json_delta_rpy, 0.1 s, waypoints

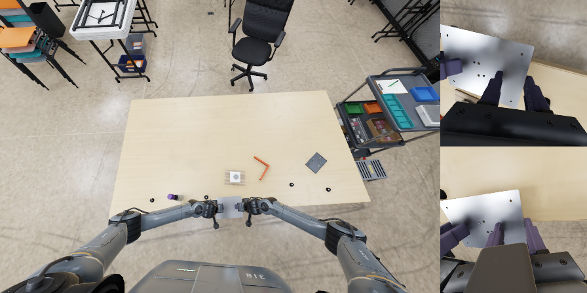R 206 -124 70, -3 27 -96, 13 -95 -27, 41. L 189 11 71, 4 -25 -97, -13 96 -25, 41. Base. Camera 216 4 1088, 36 2 -93, 7 -100 0

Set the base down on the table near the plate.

{"right": {"position": {"x": 0.9, "y": 16.4, "z": -29.9}, "rotation": {"roll": 1.9, "pitch": 0.2, "yaw": 0.2}, "grip": 0.39}, "left": {"position": {"x": 4.8, "y": -6.9, "z": -31.4}, "rotation": {"roll": -1.8, "pitch": -0.6, "yaw": 0.2}, "grip": 0.38}, "base": {"forward": 0.1, "left": 0.1, "turn_left": 0.0}}
